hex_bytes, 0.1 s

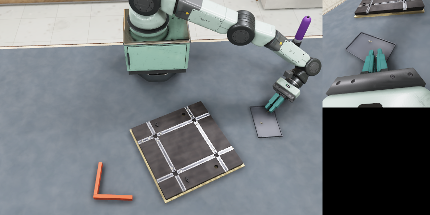R 440 1046 750, -65 50 -56, -65 0 76, 10. Camera 1071, 0 81 58, 100 0 0

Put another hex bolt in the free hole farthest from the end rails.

800800800800800800E46
